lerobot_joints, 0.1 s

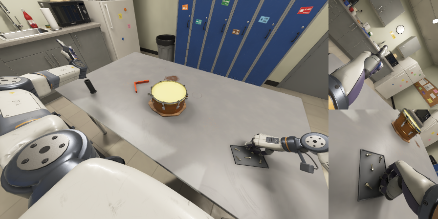R joints 51 48 -57 84 97 -70 -63, 546 -221 -2, 0 0 -100, 8 100 0, 0, tips 18 40 105, 19 55 107, 7 45 63, -10 43 56, -22 42 51. L joints 82 90 -100 60 -23 -44 -145, 455 926 314, 86 50 14, 51 -85 -9, 0, tips 66 -95 80, 22 -48 81, 5 -45 78, -12 -43 76, -29 -46 75. Torso joints 612. Base. Head 32 48. Camera 117 43 562, 57 36 -74, 54 -84 0
{"right_j1.pos": 50.6, "right_j2.pos": 47.7, "right_j3.pos": -57.0, "right_j4.pos": 83.8, "right_j5.pos": 97.2, "right_j6.pos": -69.7, "right_j7.pos": -63.0, "right_grip.pos": 0, "right_thumb_x.pos": 17.9, "right_thumb_y.pos": 39.9, "right_thumb_z.pos": 105.1, "right_index_x.pos": 19.2, "right_index_y.pos": 54.9, "right_index_z.pos": 106.7, "right_middle_x.pos": 6.8, "right_middle_y.pos": 44.6, "right_middle_z.pos": 63.0, "right_ring_x.pos": -9.9, "right_ring_y.pos": 42.8, "right_ring_z.pos": 56.0, "right_little_x.pos": -21.9, "right_little_y.pos": 42.1, "right_little_z.pos": 51.0, "left_j1.pos": 81.8, "left_j2.pos": 90.1, "left_j3.pos": -99.8, "left_j4.pos": 60.4, "left_j5.pos": -23.1, "left_j6.pos": -44.0, "left_j7.pos": -144.7, "left_grip.pos": 0, "left_thumb_x.pos": 66.2, "left_thumb_y.pos": -94.8, "left_thumb_z.pos": 79.5, "left_index_x.pos": 21.7, "left_index_y.pos": -47.5, "left_index_z.pos": 80.9, "left_middle_x.pos": 5.1, "left_middle_y.pos": -45.3, "left_middle_z.pos": 78.4, "left_ring_x.pos": -11.5, "left_ring_y.pos": -42.8, "left_ring_z.pos": 75.7, "left_little_x.pos": -28.8, "left_little_y.pos": -45.5, "left_little_z.pos": 74.6, "t1.pos": 611.7, "forward.pos": 0.0, "left.pos": 0.0, "turn_left.pos": 0.0, "pan.pos": 32.4, "tilt.pos": 47.6}

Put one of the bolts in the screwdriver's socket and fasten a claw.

{"right_j1.pos": 50.9, "right_j2.pos": 47.7, "right_j3.pos": -57.1, "right_j4.pos": 83.7, "right_j5.pos": 97.0, "right_j6.pos": -70.0, "right_j7.pos": -62.9, "right_grip.pos": 0, "right_thumb_x.pos": 19.9, "right_thumb_y.pos": 51.9, "right_thumb_z.pos": 98.1, "right_index_x.pos": 21.2, "right_index_y.pos": 42.9, "right_index_z.pos": 100.7, "right_middle_x.pos": 6.8, "right_middle_y.pos": 44.6, "right_middle_z.pos": 64.0, "right_ring_x.pos": -9.9, "right_ring_y.pos": 42.8, "right_ring_z.pos": 57.0, "right_little_x.pos": -21.5, "right_little_y.pos": 42.1, "right_little_z.pos": 51.0, "left_j1.pos": 81.9, "left_j2.pos": 90.2, "left_j3.pos": -99.7, "left_j4.pos": 60.6, "left_j5.pos": -22.9, "left_j6.pos": -43.9, "left_j7.pos": -145.4, "left_grip.pos": 0, "left_thumb_x.pos": 64.4, "left_thumb_y.pos": -95.5, "left_thumb_z.pos": 80.0, "left_index_x.pos": 21.8, "left_index_y.pos": -47.1, "left_index_z.pos": 77.1, "left_middle_x.pos": 5.1, "left_middle_y.pos": -45.5, "left_middle_z.pos": 74.1, "left_ring_x.pos": -11.6, "left_ring_y.pos": -43.2, "left_ring_z.pos": 71.9, "left_little_x.pos": -28.9, "left_little_y.pos": -45.1, "left_little_z.pos": 72.9, "t1.pos": 611.7, "forward.pos": -0.1, "left.pos": -0.2, "turn_left.pos": 0.0, "pan.pos": 32.4, "tilt.pos": 47.6}
